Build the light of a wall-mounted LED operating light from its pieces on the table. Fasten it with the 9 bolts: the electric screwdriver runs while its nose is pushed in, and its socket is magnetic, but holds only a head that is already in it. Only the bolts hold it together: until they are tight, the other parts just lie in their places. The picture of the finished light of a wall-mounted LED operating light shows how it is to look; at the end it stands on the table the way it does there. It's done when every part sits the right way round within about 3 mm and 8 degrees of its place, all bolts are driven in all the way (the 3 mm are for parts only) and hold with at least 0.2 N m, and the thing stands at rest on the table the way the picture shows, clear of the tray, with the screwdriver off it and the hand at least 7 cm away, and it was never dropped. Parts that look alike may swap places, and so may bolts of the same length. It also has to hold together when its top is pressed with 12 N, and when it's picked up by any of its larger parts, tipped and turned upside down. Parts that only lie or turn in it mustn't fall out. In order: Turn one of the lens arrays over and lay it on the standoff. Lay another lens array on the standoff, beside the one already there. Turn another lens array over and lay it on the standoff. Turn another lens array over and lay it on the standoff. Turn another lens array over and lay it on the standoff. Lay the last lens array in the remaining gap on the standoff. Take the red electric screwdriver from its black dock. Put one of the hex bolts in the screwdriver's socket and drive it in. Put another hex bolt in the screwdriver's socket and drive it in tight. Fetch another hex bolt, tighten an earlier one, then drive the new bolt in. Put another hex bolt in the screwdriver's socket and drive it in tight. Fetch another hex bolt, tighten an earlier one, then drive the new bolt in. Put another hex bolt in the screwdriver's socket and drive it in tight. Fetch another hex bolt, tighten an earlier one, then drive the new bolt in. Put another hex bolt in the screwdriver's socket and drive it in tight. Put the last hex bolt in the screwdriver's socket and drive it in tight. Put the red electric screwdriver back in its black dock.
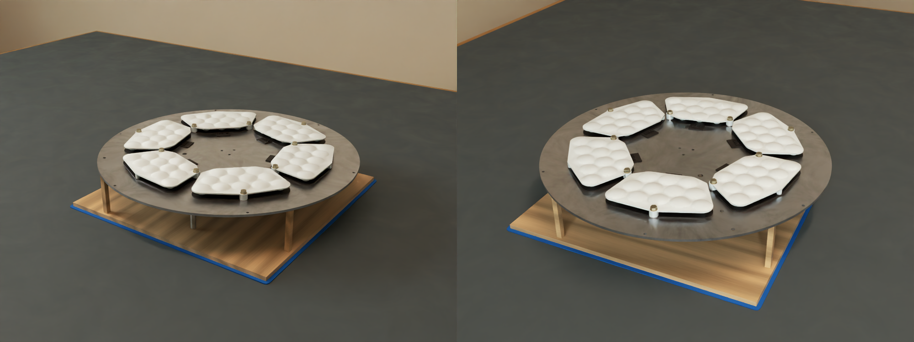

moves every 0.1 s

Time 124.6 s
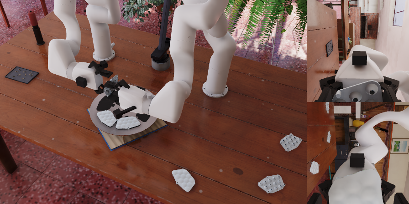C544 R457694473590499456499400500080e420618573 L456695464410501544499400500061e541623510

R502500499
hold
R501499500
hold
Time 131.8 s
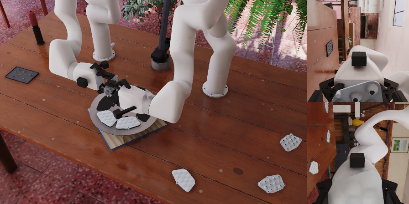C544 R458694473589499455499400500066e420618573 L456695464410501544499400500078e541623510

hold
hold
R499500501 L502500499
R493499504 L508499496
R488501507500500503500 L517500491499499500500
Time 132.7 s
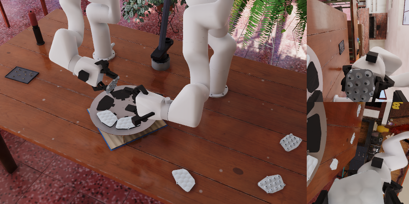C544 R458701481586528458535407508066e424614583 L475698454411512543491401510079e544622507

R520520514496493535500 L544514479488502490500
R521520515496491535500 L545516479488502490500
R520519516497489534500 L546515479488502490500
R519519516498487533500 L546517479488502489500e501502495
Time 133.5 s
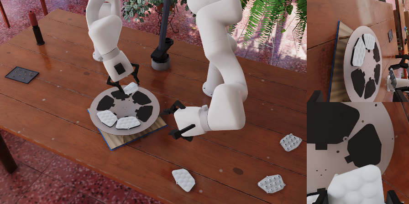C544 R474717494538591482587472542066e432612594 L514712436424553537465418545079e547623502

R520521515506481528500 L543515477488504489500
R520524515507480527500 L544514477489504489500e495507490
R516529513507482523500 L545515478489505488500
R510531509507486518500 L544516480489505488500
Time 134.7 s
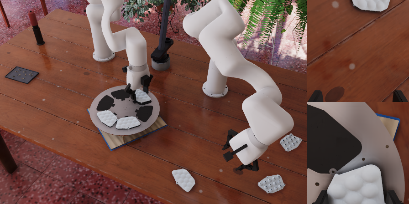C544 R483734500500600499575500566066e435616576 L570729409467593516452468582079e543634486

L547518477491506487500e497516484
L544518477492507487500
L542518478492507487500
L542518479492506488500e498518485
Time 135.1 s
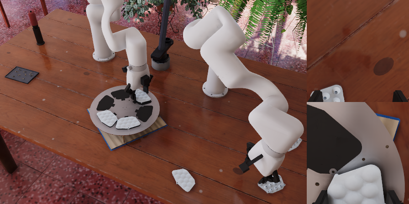C544 R483734500500600499575500566066e435616576 L591737400486599508457487589079e543641479

L536520482493505489500
L529520486494504490500
L518518491496503494500
L507514497
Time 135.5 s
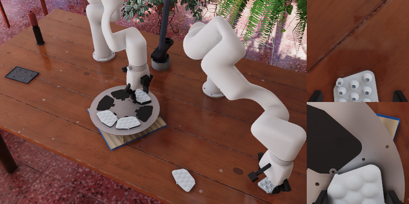C544 R483734500500600500575500566066e435616576 L604745393499600500462499593079e543648474

L501507499499500499500
hold
hold
L500500500
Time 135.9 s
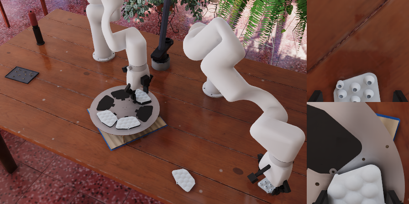C544 R483734500500600500575500566066e435616576 L604747394500600500462500592079e543649473

hold
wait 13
R501500499501499500500 L500503499
R502499497501499499500 L500507499
R502500496501500499500 L500510500
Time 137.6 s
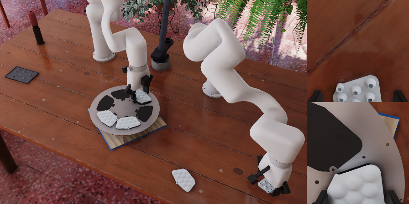C544 R483734499501600500574499567066e435617575 L604749393500600500462500592079e543649473

R501500497501500499500 L500508500
R500501499 L500506500
R500500499501500499500 L500505500
R501502501
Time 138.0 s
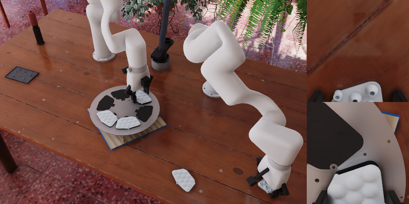C544 R484734499502600502574497567066e435617574 L604751393500600500462500592079e543650472

R500503501500500500500
R501503501 L500500499
R500502500 L500500499500500500460
L500500500500500500460
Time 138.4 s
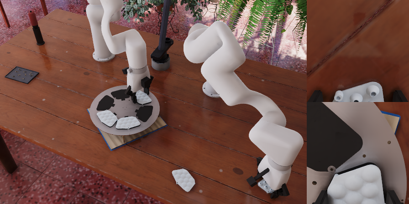C544 R484735499502600502574497567066e435617573 L604751393500600500462500592078e544651472

R499501499 L500500500500500500460
R500501500 L500500500500500500460
R500501500500500500514 L500501500500500500460
R500501500500500500508 L500503500500500500460
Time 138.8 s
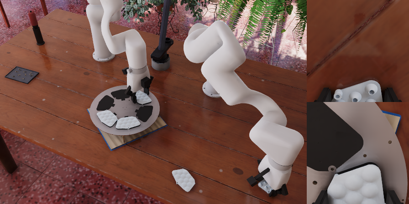C544 R484735499502600502574497567069e435617573 L604750393500600500462500592062e544650472

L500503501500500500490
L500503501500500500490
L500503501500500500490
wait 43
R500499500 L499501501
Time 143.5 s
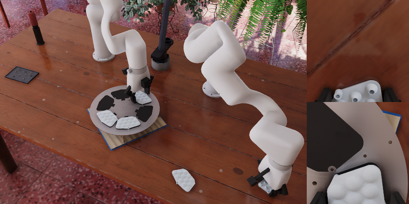C544 R484736499502600502574497567074e435618573 L604750393500600500462500592062e544650472

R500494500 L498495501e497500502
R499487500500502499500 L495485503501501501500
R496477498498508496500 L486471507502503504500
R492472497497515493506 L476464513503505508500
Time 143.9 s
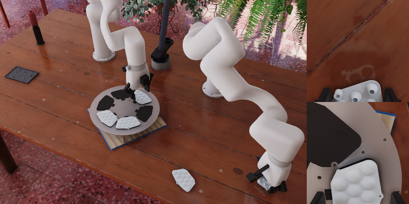C544 R483730499505600501577496563074e435616577 L601744395497600501463498593062e543647474

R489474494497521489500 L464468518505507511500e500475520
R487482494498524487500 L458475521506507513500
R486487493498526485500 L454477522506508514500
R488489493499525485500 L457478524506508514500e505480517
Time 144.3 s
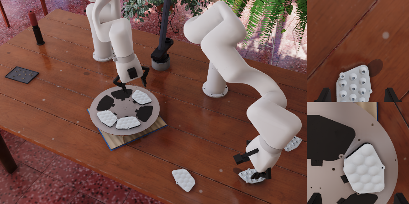C544 R478721496522597492592482534080e433613588 L585732403481598509475487596062e544636483

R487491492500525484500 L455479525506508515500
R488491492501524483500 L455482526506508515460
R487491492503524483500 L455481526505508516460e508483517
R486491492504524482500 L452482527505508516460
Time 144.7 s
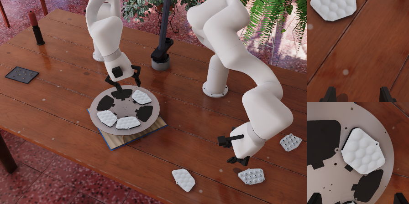C544 R473717493540590483591459499080e432612593 L565724413462591519490476597052e547628491

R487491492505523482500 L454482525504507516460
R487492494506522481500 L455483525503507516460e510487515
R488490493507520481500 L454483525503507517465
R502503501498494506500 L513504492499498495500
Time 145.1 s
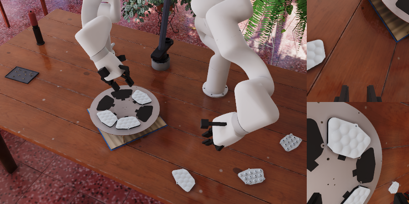C544 R468714490554580475574440470080e431612595 L548718423447581526505472596022e551622499

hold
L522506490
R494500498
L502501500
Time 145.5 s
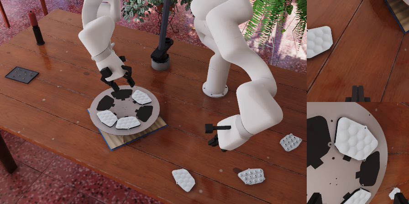C544 R468715491549584477581446478080e431612594 L553720420452584524500473596000e550624496

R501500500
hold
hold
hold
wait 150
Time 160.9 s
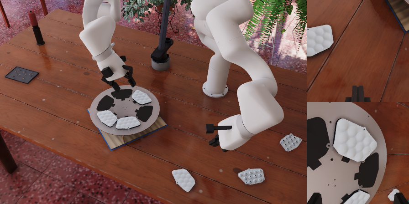C544 R469715491549584477582446479080e431612594 L554720419452585524499473596000e550624496

L502501499500500500540
L507504496499499497540
L515510492498498493540e492506496
L524517487496497488540
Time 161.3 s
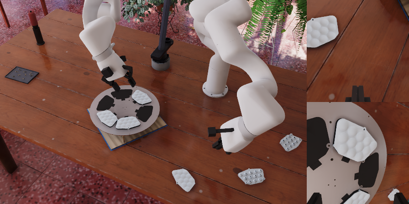C544 R469715491549584477582446479080e431612594 L557722418456587522497474597000e549625495

L533522483494496484540
L539524480493495482540e483514492
L540525479492494481540
L539526478492494481540
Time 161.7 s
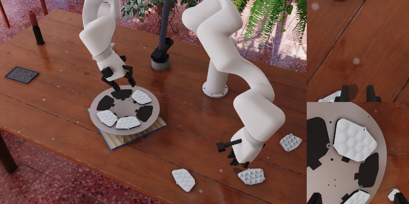C544 R469715491549584477582446479080e431612594 L575733408481598509483488598026e542631491

L539527478492495482540e482522486
L532528483493496486540
L525527489494497489539
L514521495496498493500
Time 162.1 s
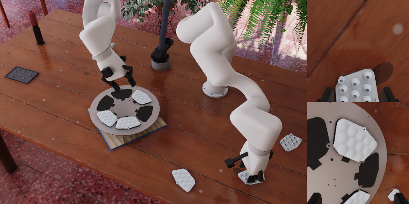C544 R469715491549584477582446479080e431612594 L586743403498600501477498597057e537640485

L505514499
L501507500
hold
hold
hold
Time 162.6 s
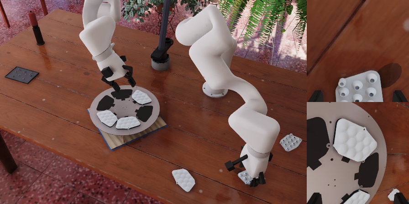C544 R469715491549584477582446479080e431612594 L588747402500600500477500597078e536641484

hold
hold
L501500500e507494500
hold
hold
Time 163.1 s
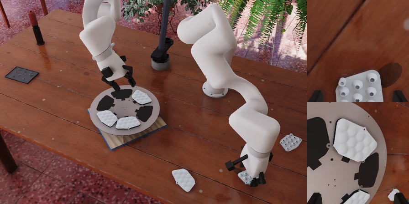C544 R469715491549584477582446479080e431612594 L588747402500600499477501597078e538640484

hold
hold
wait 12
L498504500
L497507500
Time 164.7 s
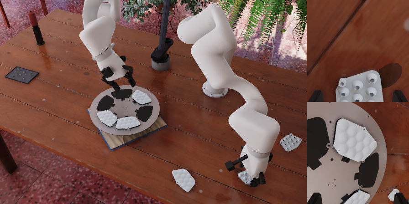C544 R469715491549584477582446479080e431612594 L588747402500600499477501597078e538640484

L497509501
L499507501500501500500
L499506501
L499504500
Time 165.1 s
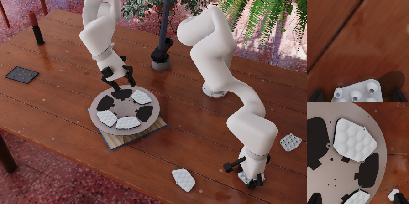C544 R469715491549584477582446479080e431612594 L587750403500600500477500597078e537641483

L500503499
hold
hold
L500500500500500500460
L500500501500500500460
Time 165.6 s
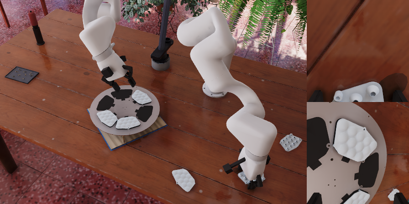C544 R469715491549584477582446479080e431612594 L587751402500600500478500597078e537642483

L500500501500500500460
hold
L500500499500500500460
L500502499500500500460
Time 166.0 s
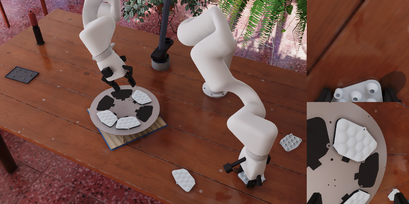C544 R469715491549584477582446479080e431612594 L587750402500600500478500597062e538641483

L500503501500500500490
L500503501500500500490
L500503501500500500490
hold
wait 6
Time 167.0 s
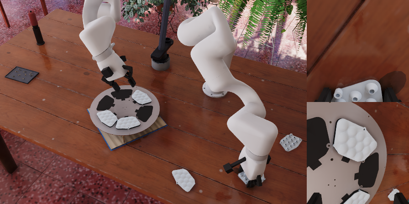C544 R469715491549584477582446479080e431612594 L587750402500600500478500597062e538641483

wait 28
L499502501
R499500500501502498500 L499495502
R498498499502505496500 L496485503501500501500
R495496498504510492500 L486471506502500505500
R493494497506514488500 L474465512504501509500
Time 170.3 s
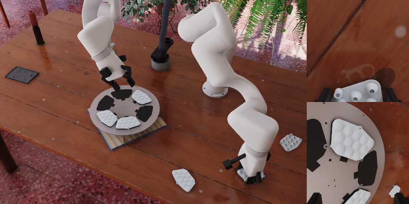C544 R468714491553581476576442471080e431612594 L584744404497600501478498597062e539637486

R490495496508518486500 L464466518506502512500
R491494496509518484500 L458471522508502514500e511480520
R492494496510518483500 L455474523508501515500
R490494495511517483500 L453477523508502516500
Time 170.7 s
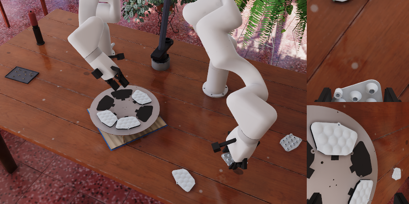C544 R465712489562573471554434449080e430612594 L569733411481598509481488597062e544627496

R492493496511516483500 L453478523508502516500e514486514
R490492495511516482500 L451478525508502517500
R492493496512515482500 L451480525508502517500
R490494495513515482500 L452481525508502517500e512491510
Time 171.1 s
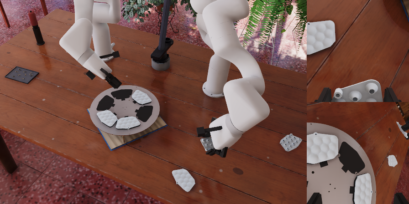C544 R461709487573560466518435426080e428612593 L547722422457588520489472595062e550621502

R490492495514514481500 L449481526508502517500
R489492495514513481500 L451481525508502517500
R490493495514511480500 L452480524508501518500
R490493495514510480500 L453480524507501518500e507496506
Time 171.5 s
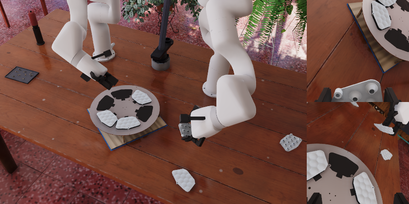C544 R456706485580546462486452413080e426612590 L526715433438572531500460592062e555618506

R490493495515510480500 L454479524507501518500
R491491495515509481500 L453481525507501517500
R491493496515508480500 L454480523507501517500
R490493495515508480500 L455480522506501517500
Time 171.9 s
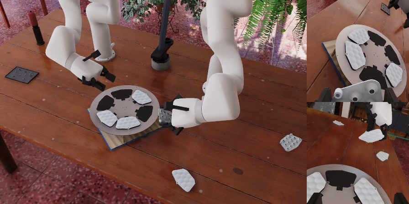C544 R452702483586530458463481409080e423613585 L506706443423551538512453587062e557617508

R491494496516507480500 L454480522506500517500
R490492495516506480500 L454480521506500517500e493501502
R490493496516504480500 L455481522506500516500
R492494496516503479500 L454482523506500516500
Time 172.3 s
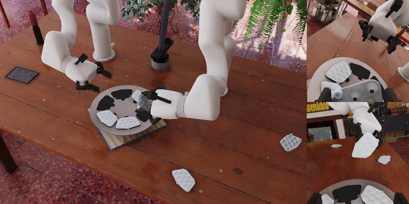C544 R449700481588517456454511412080e420615580 L488698451414530542524450583062e555617509

R496493493516502480500 L453483524506500515500
R502493491515501481500 L454486524506500514500
R510495489511501486500 L458488522504499512500
R515498490506501492500 L462491520503500509500
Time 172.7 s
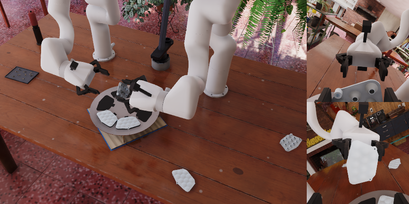C544 R448697478590502456459544420080e417618574 L468691461411508544535450579062e551618510

R516498493502500496500 L471494515502500506500
R509499495 L481498509e492502504
L492500503
R502500499
